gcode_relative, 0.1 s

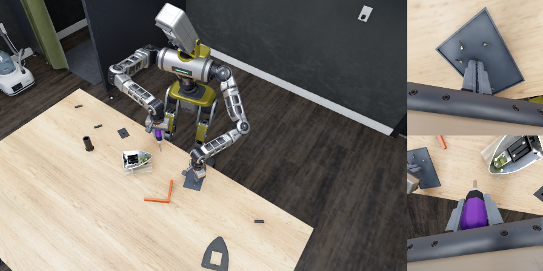R 453 19 1006, -1 1 -100, 17 -98 -1, 32. L 483 244 778, 0 0 -100, -68 -73 0, 2. Base. Camera 1345 524 2222, -62 -19 -76, -35 94 5

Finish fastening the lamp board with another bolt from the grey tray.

T1 G91 G1 X0.0 Y0.0 Z0.0 A0.0 B0.0 C0.0 S21.2
T2 G91 G1 X-0.4 Y-2.4 Z5.6 A-0.9 B-0.3 C-0.3 S3.0
